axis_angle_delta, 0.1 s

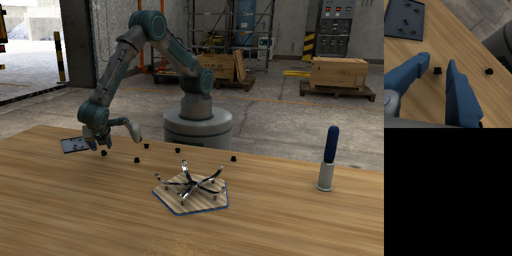R 444 -236 806, -65 -29 -70, -50 86 11, 40. Base. Camera 1384 407 1265, -90 -28 -34, -31 95 1

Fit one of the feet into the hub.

position: 0.0 -0.1 -0.6; rotation: 0.02 0.02 1.00 2.5; gripper: 3.1
base: 0.0 0.0 0.0
